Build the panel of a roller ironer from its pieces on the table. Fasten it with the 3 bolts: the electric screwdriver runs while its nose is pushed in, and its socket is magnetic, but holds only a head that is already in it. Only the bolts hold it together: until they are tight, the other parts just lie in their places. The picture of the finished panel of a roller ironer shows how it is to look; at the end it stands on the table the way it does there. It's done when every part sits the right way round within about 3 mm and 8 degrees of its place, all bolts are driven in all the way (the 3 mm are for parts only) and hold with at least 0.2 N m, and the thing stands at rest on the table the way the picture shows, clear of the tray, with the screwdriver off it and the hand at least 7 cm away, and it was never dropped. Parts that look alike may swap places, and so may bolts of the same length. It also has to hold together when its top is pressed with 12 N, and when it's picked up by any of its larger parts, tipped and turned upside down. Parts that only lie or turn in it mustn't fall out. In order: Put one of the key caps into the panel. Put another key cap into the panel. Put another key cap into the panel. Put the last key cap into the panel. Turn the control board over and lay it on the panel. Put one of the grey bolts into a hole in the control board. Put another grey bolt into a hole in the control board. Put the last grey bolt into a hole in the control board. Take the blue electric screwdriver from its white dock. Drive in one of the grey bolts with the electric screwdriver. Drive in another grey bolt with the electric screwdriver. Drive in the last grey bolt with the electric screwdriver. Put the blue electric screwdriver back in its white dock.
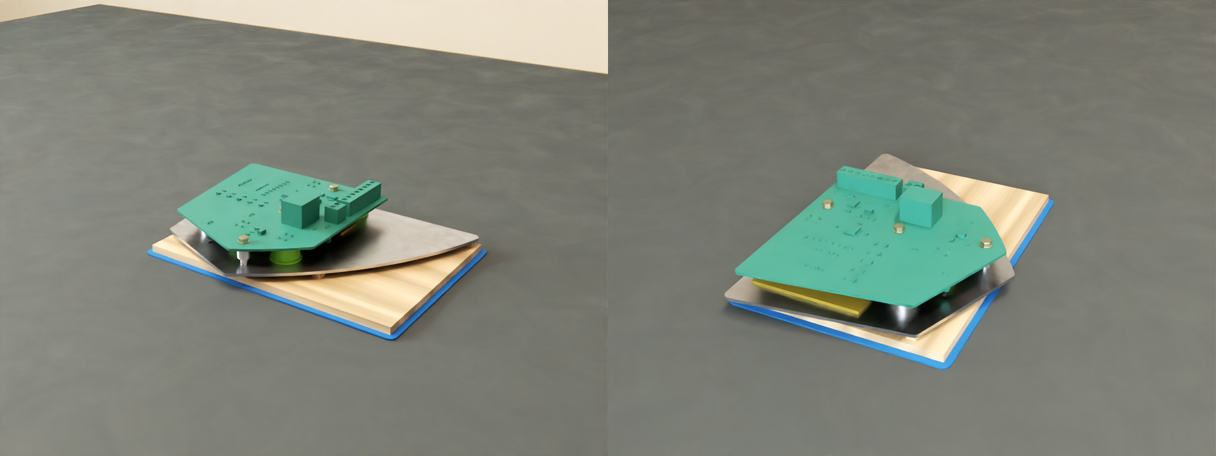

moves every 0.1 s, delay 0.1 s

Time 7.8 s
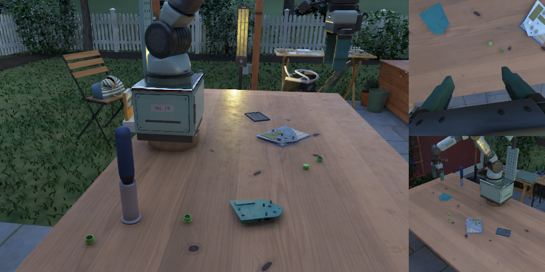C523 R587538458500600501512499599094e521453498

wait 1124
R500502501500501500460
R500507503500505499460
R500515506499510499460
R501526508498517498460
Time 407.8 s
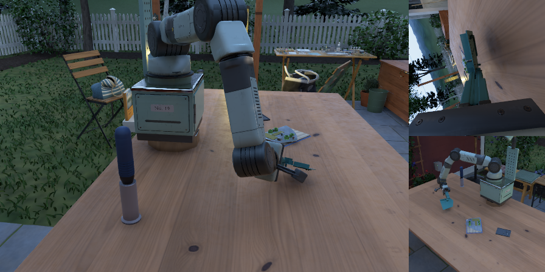C523 R559604453545542579480591464001e514509445

R498522497
R498519498500500500500
R498515498
R498514498499500501500
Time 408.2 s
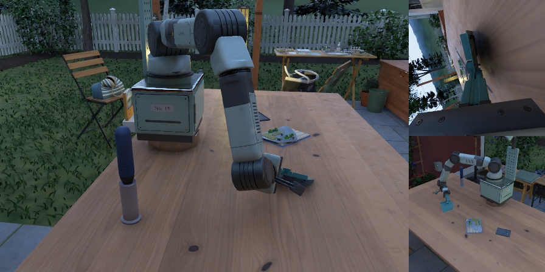C523 R558612452545541579480591464001e514517443

R499514498497500503500
R499514498495500505500
R500511499494500505500
R501509499494500504500
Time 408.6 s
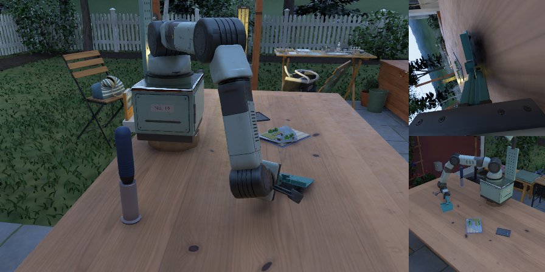C523 R557617451545543578479590462003e514521443

hold
hold
R501504501497500501500
hold
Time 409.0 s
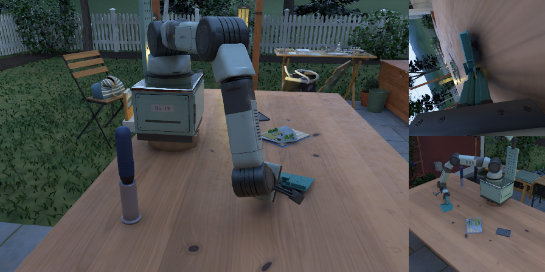C523 R557618450543547577477588459005e515520443

hold
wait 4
R500503501498500501514
R500503501498500501505
hold
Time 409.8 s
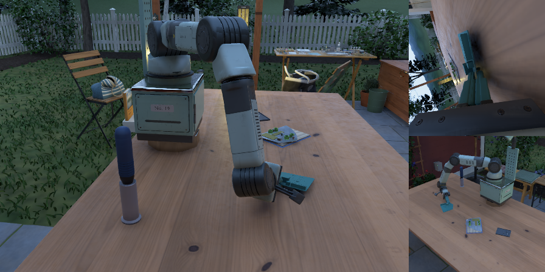C523 R557618450543547577477588459006e516520444

hold
hold
hold
hold
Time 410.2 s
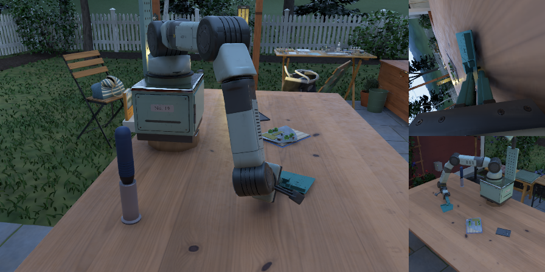C523 R557619451542549576476587458010e516520444

hold
hold
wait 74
R499500498
R497499496
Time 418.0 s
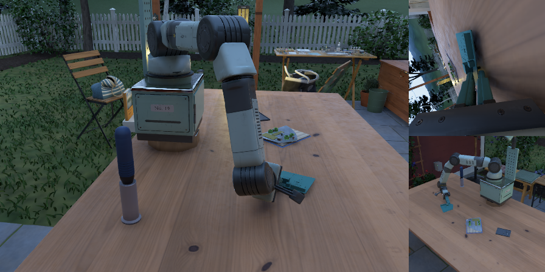C523 R557619451542549576476587457010e516519444

R495496493
R494491491
R493483489499499500500
R494479492497497500500
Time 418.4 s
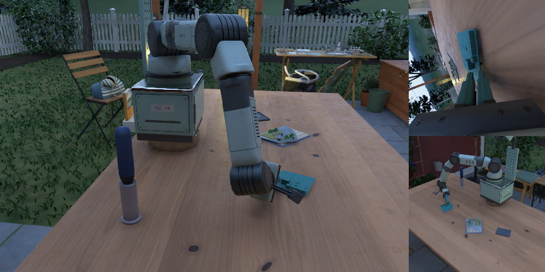C523 R555616448542549576476587457010e515519443

R497480496494492501500
R500485501491486501518
R501494504488480502500
R501500505486477502500
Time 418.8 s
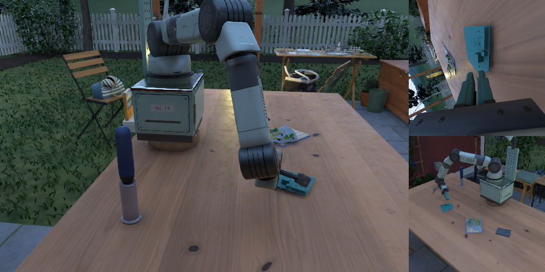C523 R554609446531557576482582446014e517510446

R503502506485476502500
R503501505484476502500
R503501504485476503500
R503500503485475502500e523484524
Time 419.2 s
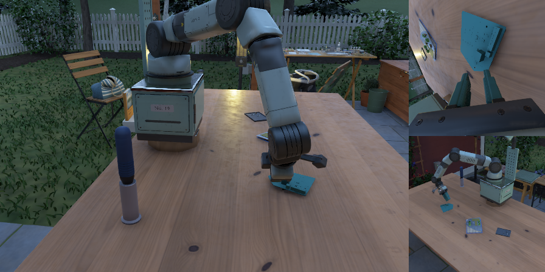C523 R555610449504574567502567426028e528504454

R503501503485476500500
R504500503485476498500
R505499503486476495500
R507499503486476493500
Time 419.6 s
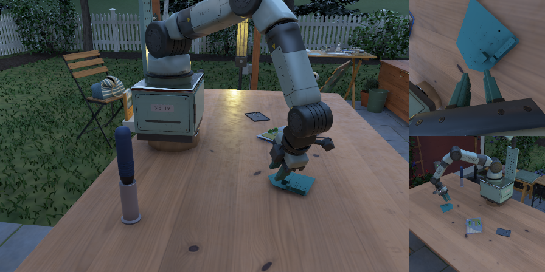C523 R557610450485586548530550419028e536497464

R507499502487477491500
R508500503487476491500
R508500503487476491500
R509500503488476491500
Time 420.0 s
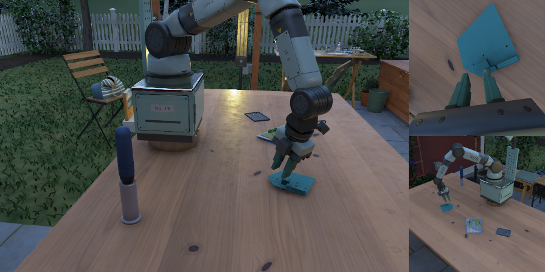C523 R560610451484595525562529428028e539488473

R508499502488477491500
R506498502490481492500
R505498502493486494500
R503499501495491496500
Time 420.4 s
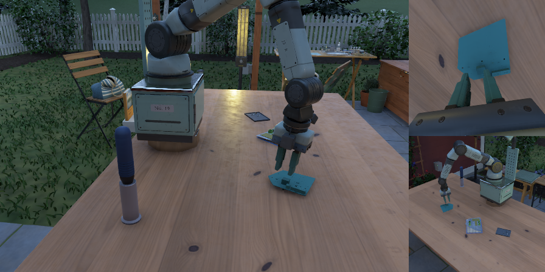C523 R562610452491599506584510447028e540481479

hold
hold
hold
hold
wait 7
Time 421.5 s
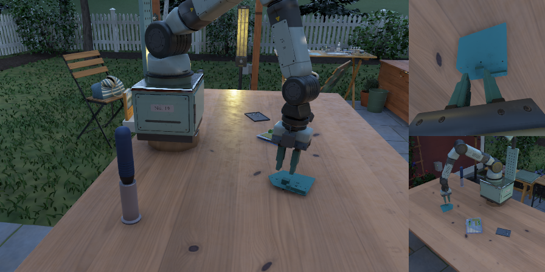C523 R563609452493600503587507451028e540480481

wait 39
R501503500
R502507499
R502511499
R502514499499501500500
R502515499
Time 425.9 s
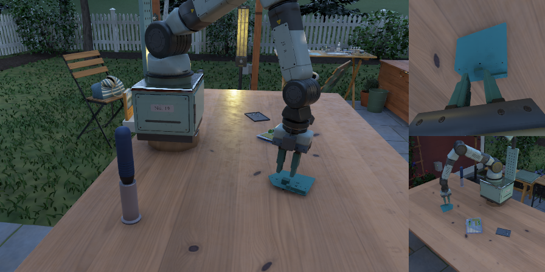C523 R563612452493600503587507451028e541482480

R501514500500501500500
R500511500
R500507501
hold
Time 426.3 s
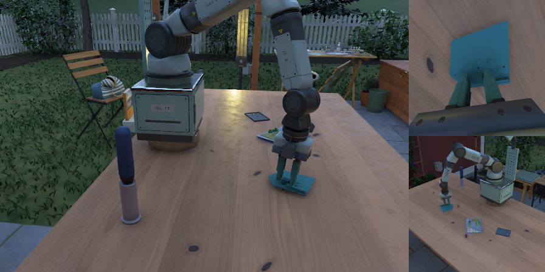C523 R564618452493600502586507449028e543486479

R500501500
R500501500500500500482
hold
hold
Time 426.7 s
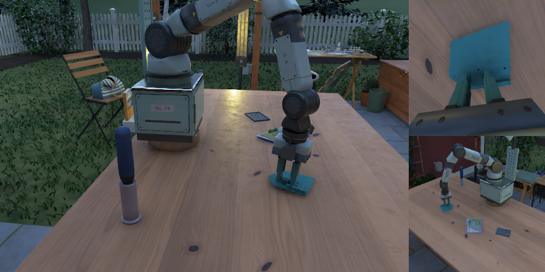C523 R564619452493600502586507449028e543487479

hold
hold
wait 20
R500496500
R500492499
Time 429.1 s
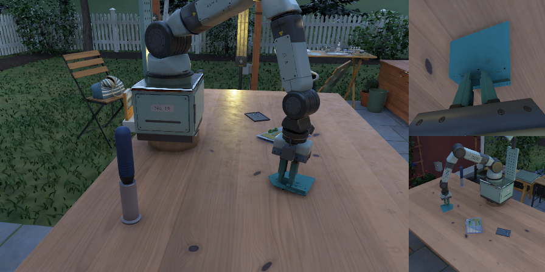C523 R564619452493600502586507449018e543487479

R500484499
R500476500500499500500
R501475506500495500500
R503480513500489500500
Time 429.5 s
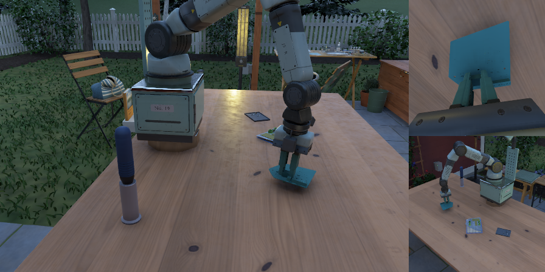C523 R564611452494600502587507451018e541482480

R505488521500482500500
R507494527500476500500e500490511
R508499532500472500500
R508500533500471499500
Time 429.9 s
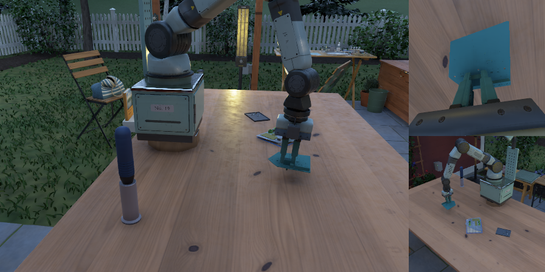C523 R566607461493600500597506476018e540476486

R508500534501471499500
R508499535501471499500
R508499534500471500500
R509500534500471500500
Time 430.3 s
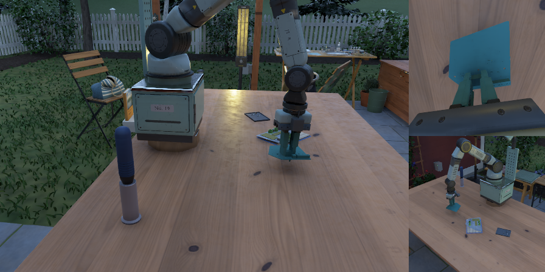C523 R569606476495600498598505518018e542474492

R509501533501471500500
R510500532501471499500
R509500532501470499500
R508500532501471500500
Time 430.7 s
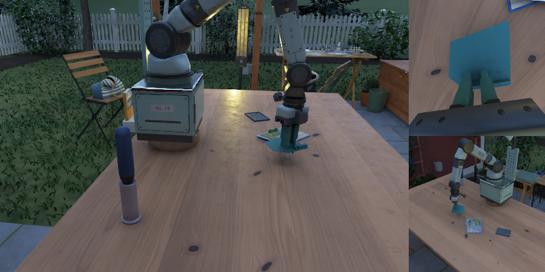C523 R573606489497600497582504557018e544473499

R507500532501472500500
R508499534501471499500
R508499534501470499500
R508499533500471500500
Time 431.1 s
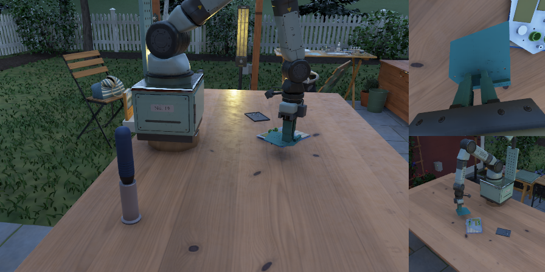C523 R576606503499600497551503586018e546472505

R508499533500471500500
R508499533501471500500
R508500534501471500500
R507500534501471500500
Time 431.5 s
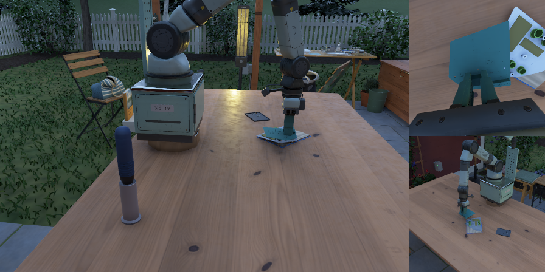C523 R579606517500600498511502599018e547472511

R506500534501471500500e504504508
R506500533501471501500
R507500533500471501500
R508501533500471500500
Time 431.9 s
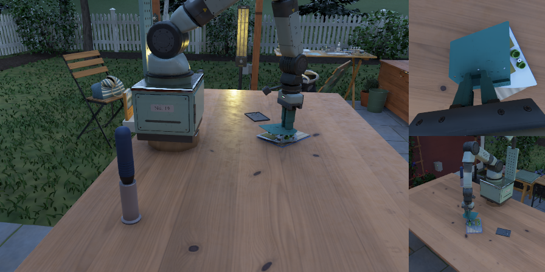C523 R582606531500600499470501595018e549474515

R506504530501474500500
R503508523501480500500
R502512516501486500500
R502514508500493500500
